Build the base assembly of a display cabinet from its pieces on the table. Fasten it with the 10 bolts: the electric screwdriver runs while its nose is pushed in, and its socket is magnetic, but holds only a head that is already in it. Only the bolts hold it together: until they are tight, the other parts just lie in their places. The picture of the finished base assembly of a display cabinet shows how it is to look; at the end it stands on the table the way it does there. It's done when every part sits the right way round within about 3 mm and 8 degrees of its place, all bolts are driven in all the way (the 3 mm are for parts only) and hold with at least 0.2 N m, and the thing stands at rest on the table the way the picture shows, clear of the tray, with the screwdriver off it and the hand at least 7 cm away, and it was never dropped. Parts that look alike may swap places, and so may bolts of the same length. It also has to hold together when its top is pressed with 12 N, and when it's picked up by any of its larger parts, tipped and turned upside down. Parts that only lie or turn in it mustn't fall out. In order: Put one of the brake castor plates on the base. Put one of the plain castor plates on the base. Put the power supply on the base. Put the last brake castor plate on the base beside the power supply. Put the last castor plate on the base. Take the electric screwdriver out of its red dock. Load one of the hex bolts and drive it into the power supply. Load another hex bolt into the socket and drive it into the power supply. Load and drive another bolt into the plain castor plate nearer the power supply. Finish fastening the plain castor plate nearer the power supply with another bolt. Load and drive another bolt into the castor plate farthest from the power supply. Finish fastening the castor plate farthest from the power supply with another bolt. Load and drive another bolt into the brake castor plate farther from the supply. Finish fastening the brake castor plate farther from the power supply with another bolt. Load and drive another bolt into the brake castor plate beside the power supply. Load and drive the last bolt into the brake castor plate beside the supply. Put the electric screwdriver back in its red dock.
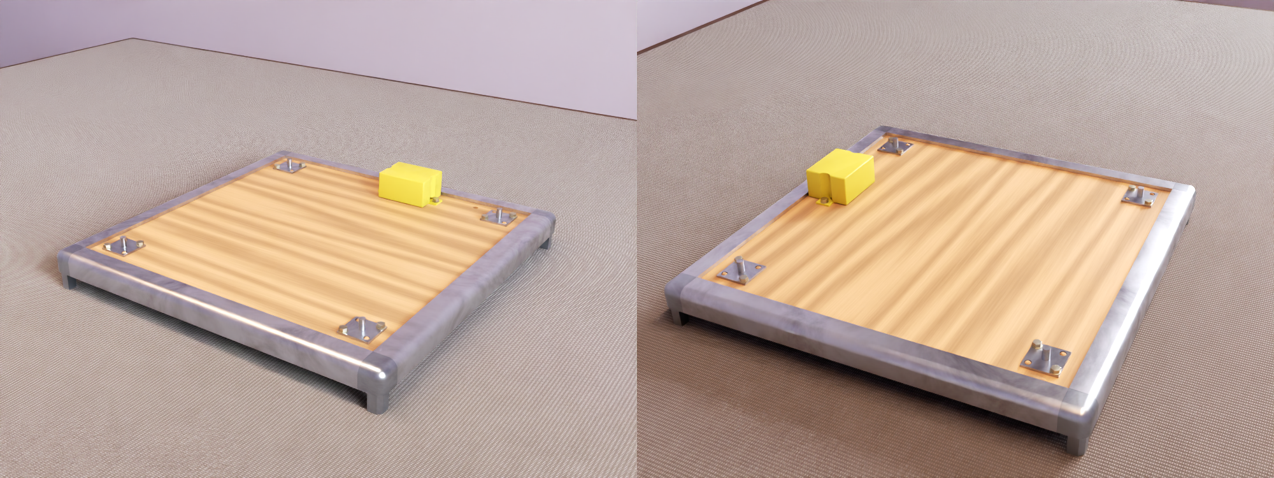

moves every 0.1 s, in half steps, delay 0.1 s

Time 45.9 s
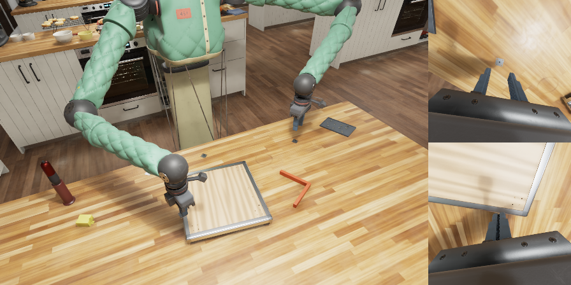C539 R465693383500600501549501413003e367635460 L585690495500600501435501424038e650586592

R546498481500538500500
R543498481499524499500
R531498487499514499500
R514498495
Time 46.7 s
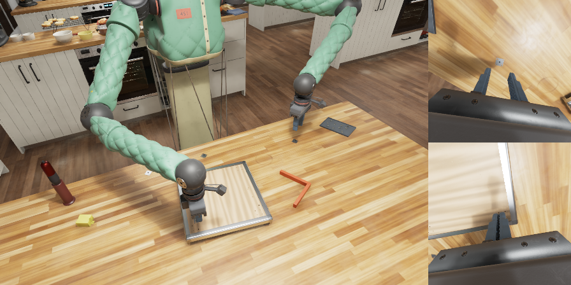C539 R476693378500600500524500403003e378637458 L585690495500600501435501424038e650586592

hold
hold
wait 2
R496498501
hold
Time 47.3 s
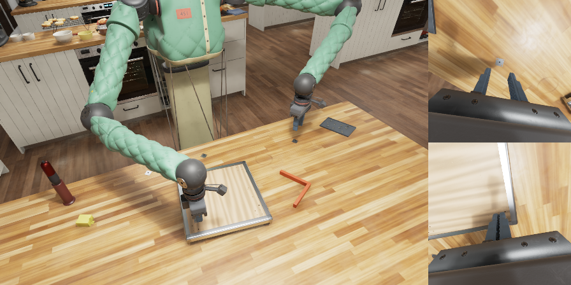C539 R476693378500600500524500403003e378637458 L585690495500600501435501424038e650586592

hold
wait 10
R494502500
R486518497500498500500
R480532494
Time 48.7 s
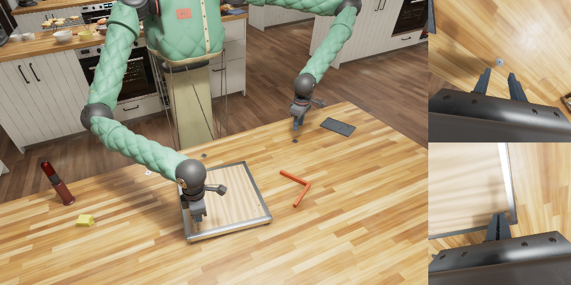C539 R476694377500600500524500403003e378637459 L585690495500600501435501424038e650586592

R483536494499498499500
R490528496
R494514500
hold
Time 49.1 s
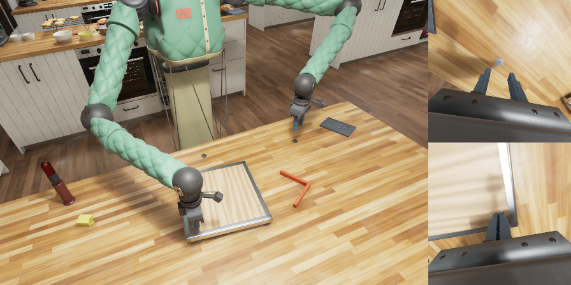C539 R473701376500600500526500403003e377638460 L585690495500600501435501424038e650586593

hold
hold
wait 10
R499498501
R500500500
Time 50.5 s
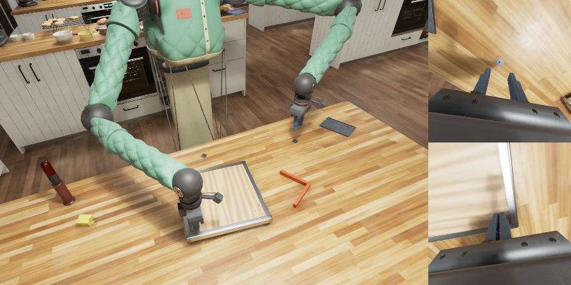C539 R473701376500600500526500403003e377638460 L585690495500600501435501424038e650586592

R501504501
R501506501
R499506501
hold
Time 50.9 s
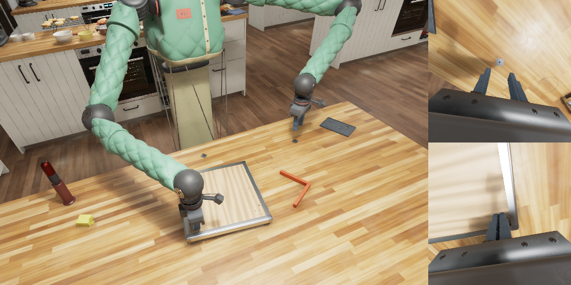C539 R474702376500600500526500403003e378639460 L585690495500600501435501424038e650586592

hold
R499500501500498500500
hold
hold
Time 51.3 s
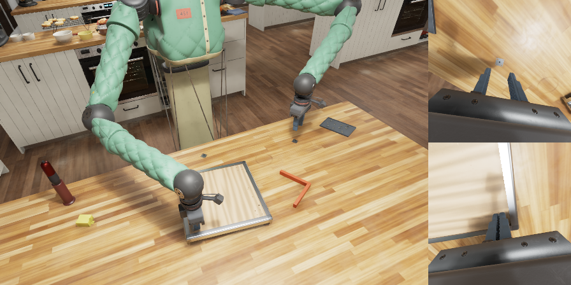C539 R474702376500600500526500404003e378639460 L585690495500600501435501424038e650586592

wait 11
R499500501499500499514
R499500501499500499507
hold
hold
R499496501
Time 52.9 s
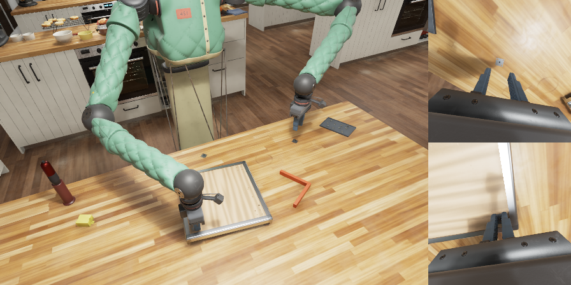C539 R474702376500600500526500404010e378639460 L585690495500600501435501424038e650586592

R499488501
R499472501
R500452503
R503444503
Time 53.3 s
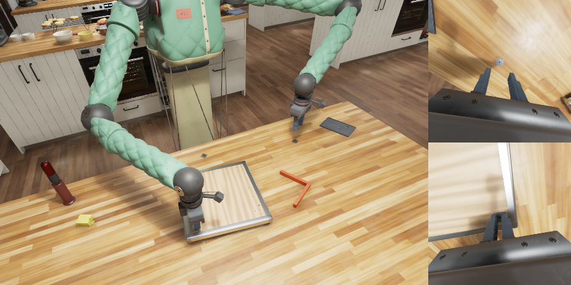C539 R474697376500600499526499404010e377637459 L585690495500600501435501424038e650586593

R506448503
R504462502
hold
hold
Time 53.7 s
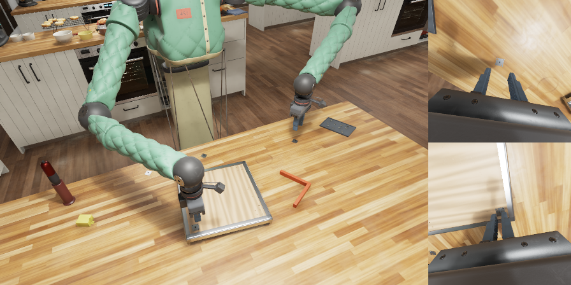C539 R475690376500600499526499404010e377635457 L585690495500600501435501424038e650586592

hold
hold
hold
hold
hold
hold
hold
hold
hold
R499496501
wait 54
L499498501500500500474
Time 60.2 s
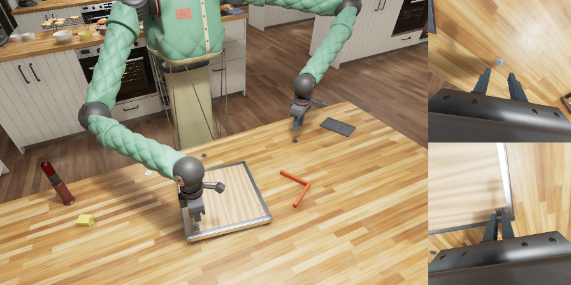C539 R475690376500600500526500404010e377635457 L585690495500600501435501424038e650586592

L499516499
L499542499
L500564500
L500576500
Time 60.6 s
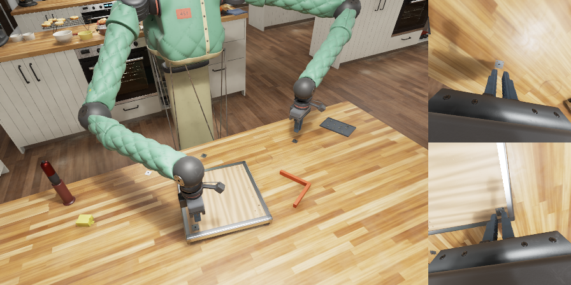C539 R475690376500600500526500404010e377635457 L585698495500600502435501424012e649590591

L500564500
L497546500
L497520500
hold
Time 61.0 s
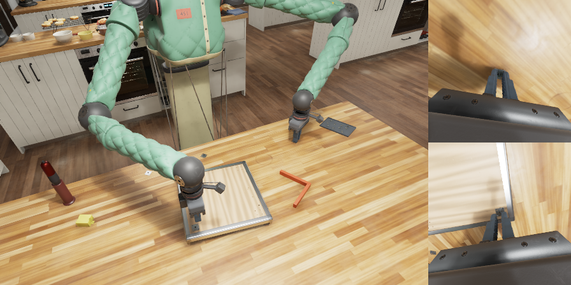C539 R475690376500600500526500404010e377635457 L585709495500600502435501424012e647595588

hold
L499496501
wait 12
L499500501
L499502501
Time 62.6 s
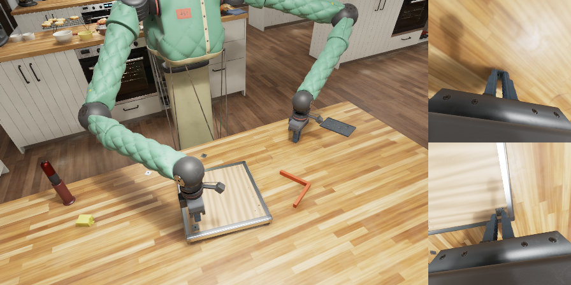C539 R475690376500600500526500404010e377635457 L585709495500600501435501424012e647595589

L500504500
L500504500
L499502501
L499496501
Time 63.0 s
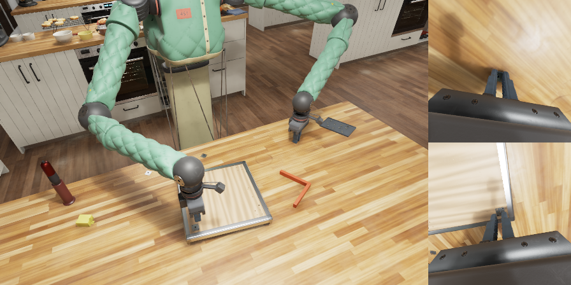C539 R475690376500600500526500404010e377635457 L585710494500600501435501424012e647596588

hold
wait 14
L499498501500500500488
hold
hold
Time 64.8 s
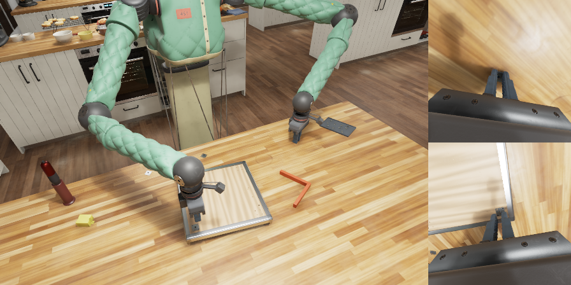C539 R475690376500600500526500404010e377635457 L586710494500600501435501424006e647596588

hold
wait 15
R497492503500500500540 L497486503
R497480503500500500540 L497462503
R479470504500500500540 L490438496500502500500
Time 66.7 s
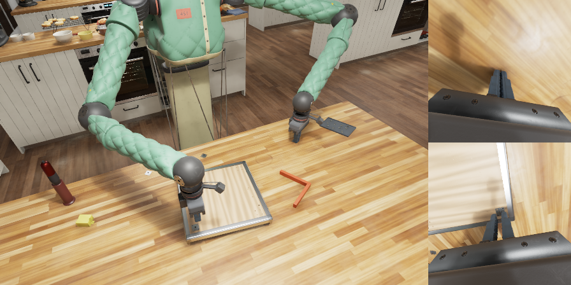C539 R475689377500600500526500404023e376635457 L586709495500600501435501424003e647594589

R445468509500502500529 L476422487500506500500
R412474512 L457424475500514500500
R395480515501506499500 L436444462500530500500e487492432
R387486514500508500500 L423466452500548500500
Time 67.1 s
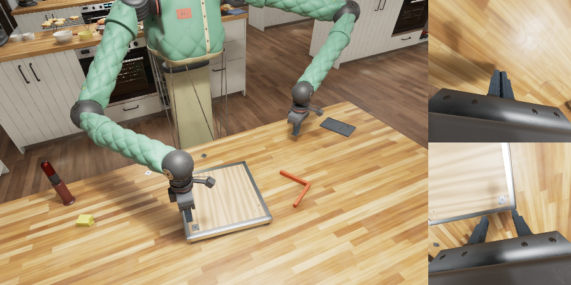C539 R466684378500600499525499403061e367633459 L581696492500600501431500427003e648591588

R389494515500508500500 L419482447501562499500
R395494515500510500500 L421492449500570500500
R394494516500510500500 L421496449500574500500e464506399
R389492517500510500500 L419500450500578500500
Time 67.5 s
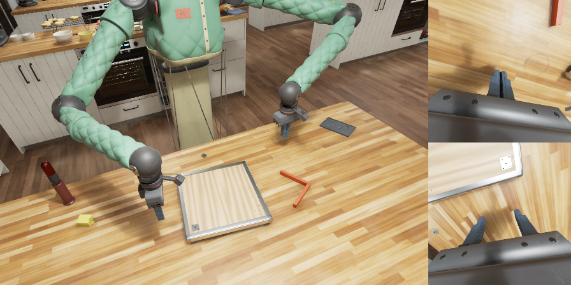C539 R440682381500600499518499402063e343628468 L563691480500600501405501469003e641592565

R395494517501510499500 L419500450499576499500
R395496515501510499500 L419502453497576500500e451502403
R391498513500510500500 L419500450499576501500
R389496512500510500500 L421498449500576500500
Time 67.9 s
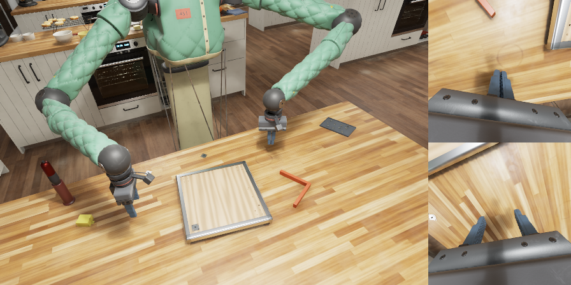C539 R420682384500600499512499401063e330624474 L548692470502600501402501518003e635592551

R392494515500510500500 L423498449500576500500
R389492515501510501500 L421498449499578501500e437496408
R391490516501510501500 L421498449499578501500
R394490516500510500500 L421498449499574501500
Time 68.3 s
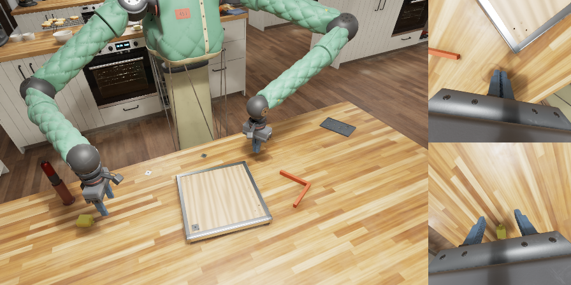C539 R393682386500600500504500400063e311614485 L529692457501600500431501573003e620590528

R396490516499508501500 L420498452500566500500
R411494516500506500500 L429498455499554499500e429498429
R429492513500506500500 L443500461497538500500
R453494506 L461500474499520501500
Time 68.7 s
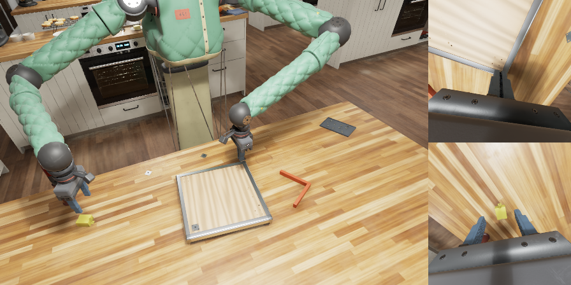C539 R373681389500600500498500400063e301603493 L513693447501600499470501595003e608589514

R482494504 L483500491
L499496499500502500500
hold
R500496503
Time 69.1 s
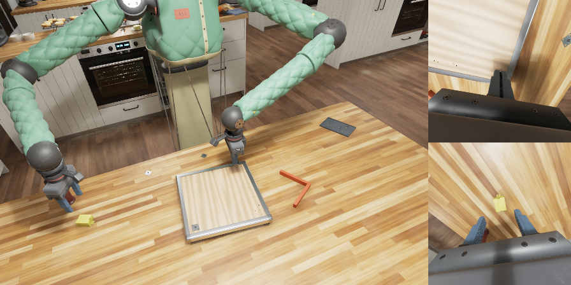C539 R369680389500600500497500400063e299601494 L509693444501600499476501597003e605590512

hold
hold
hold
hold
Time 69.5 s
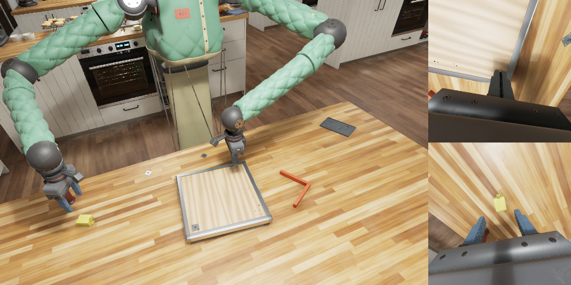C539 R368681389500600500497500400063e299601494 L509693444501600499476501597003e605590512

hold
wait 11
L503500503
L511514506
L520532509500498500500
